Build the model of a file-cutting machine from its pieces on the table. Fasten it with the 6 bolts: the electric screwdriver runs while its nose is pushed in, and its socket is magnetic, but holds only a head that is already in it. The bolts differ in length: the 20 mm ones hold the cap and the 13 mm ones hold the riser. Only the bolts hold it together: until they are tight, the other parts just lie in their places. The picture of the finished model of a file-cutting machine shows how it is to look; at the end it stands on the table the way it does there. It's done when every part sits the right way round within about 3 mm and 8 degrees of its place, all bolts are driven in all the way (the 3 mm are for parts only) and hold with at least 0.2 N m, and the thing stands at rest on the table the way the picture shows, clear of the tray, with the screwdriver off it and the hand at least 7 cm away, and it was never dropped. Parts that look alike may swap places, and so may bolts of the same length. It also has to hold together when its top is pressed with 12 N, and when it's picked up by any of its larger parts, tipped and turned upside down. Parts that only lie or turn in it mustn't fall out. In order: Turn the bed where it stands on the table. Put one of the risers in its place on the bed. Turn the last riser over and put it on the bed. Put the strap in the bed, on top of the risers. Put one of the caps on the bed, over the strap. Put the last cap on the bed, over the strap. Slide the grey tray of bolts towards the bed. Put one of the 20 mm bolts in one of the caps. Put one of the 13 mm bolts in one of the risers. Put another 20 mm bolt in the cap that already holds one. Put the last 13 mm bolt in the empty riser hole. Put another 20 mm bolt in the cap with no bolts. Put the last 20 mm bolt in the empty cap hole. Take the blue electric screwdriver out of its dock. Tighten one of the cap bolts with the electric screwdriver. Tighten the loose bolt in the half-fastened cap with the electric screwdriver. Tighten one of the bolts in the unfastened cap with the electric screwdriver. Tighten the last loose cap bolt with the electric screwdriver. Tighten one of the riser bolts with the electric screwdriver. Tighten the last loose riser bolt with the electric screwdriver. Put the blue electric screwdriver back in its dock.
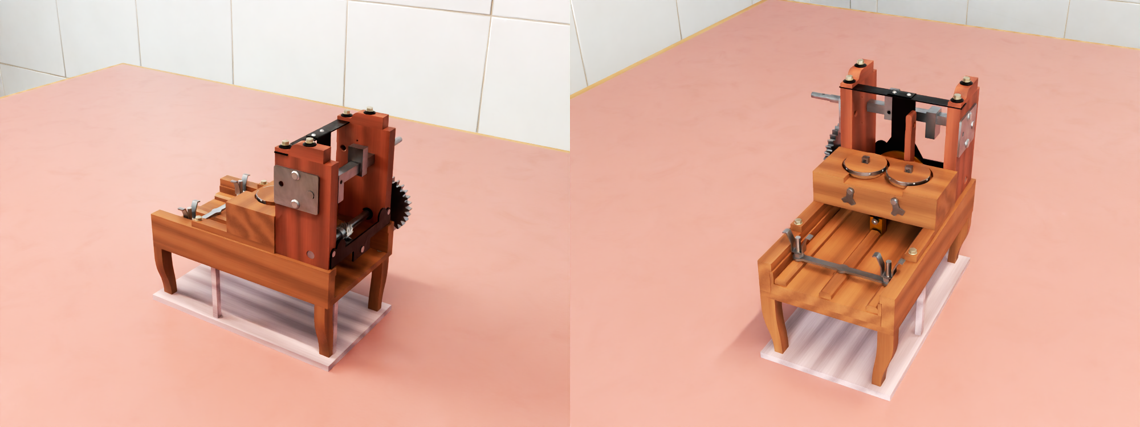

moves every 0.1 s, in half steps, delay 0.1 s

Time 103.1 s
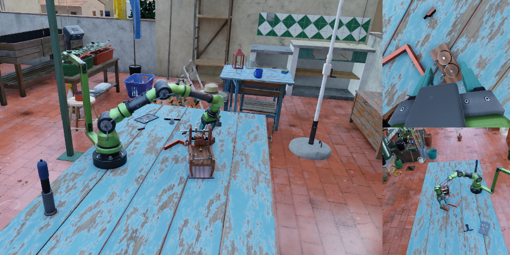C524 R526682652479592534587501550062e468611604

R498468501484546502500
R496468502484546502500
R498470501485548500500
R498470501487548499500
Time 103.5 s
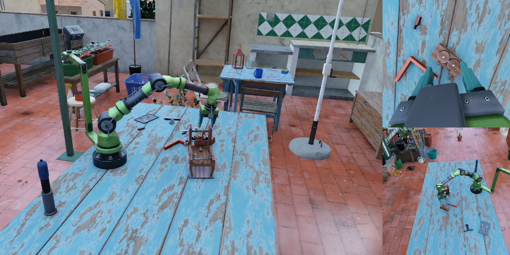C524 R525675652489596527599507515062e462603608

R496470502487548499500
R496480502488548498500
R496494502490548498500
R496510502490548498500
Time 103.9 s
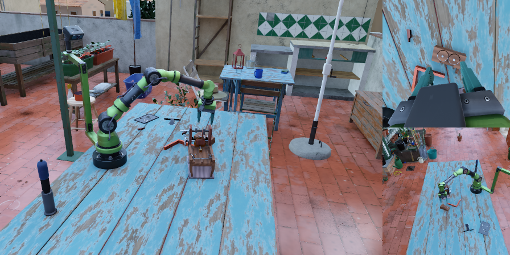C524 R525670652499598521597506478062e456596611

R496526502492548497500
R496534502494544496500
R499538503496536495500
R501536502498522496500
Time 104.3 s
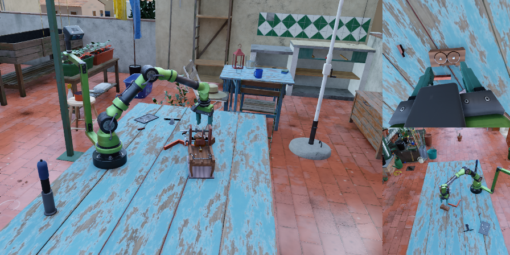C524 R524676652508599514584501446062e452594615

R501532502
R501518502
hold
hold
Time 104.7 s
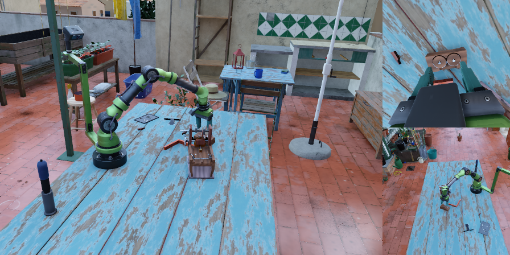C524 R524681653510599513580500440062e452595617

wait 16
R501508502
R503520501
R503532503500502500500
R503542503500504500500
